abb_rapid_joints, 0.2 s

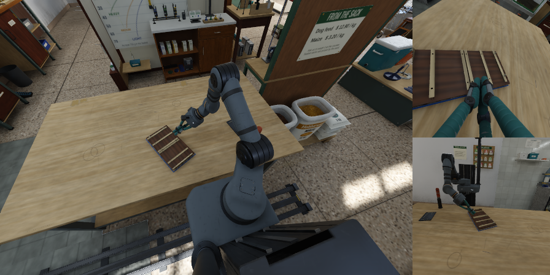R joints 34 -42 52 112 76 54 -61, 560 184 82, 9 75 -66, 44 56 70, 4. Torso joints 726. Base. Camera 8 148 788, 54 -16 -83, -29 -96 0
MoveAbsJ [34.0,-42.5,52.3,111.6,76.2,54.4,-61.1], vmax, fine, tool0;
g_MoveTo 4.4;
Set_torso [725.7];
Set_base [0.0,0.0,0.0];

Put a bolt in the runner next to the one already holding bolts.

MoveAbsJ [36.9,-48.3,62.5,105.3,82.8,68.4,-85.3], vmax, fine, tool0;
g_MoveTo 0.3;
